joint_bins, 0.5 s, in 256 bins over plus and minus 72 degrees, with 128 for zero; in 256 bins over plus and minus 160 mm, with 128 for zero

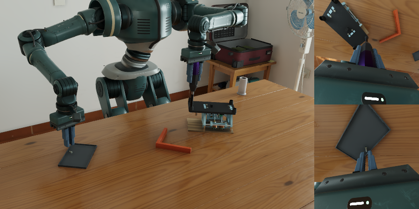R joints 10 78 -25 92 -102 75 -6, 368 -515 44, 0 0 -100, 22 -98 0, 10. L joints 96 9 -91 86 -84 90 77, 445 -31 224, 0 0 -100, 0 -100 0, 32. Torso joints 384. Base. Camera 1435 -905 688, -74 53 -40, 57 82 4

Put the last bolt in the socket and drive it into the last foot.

128 128 128 128 128 128 128 23 128 129 128 129 128 128 128 0 128 128 128 128
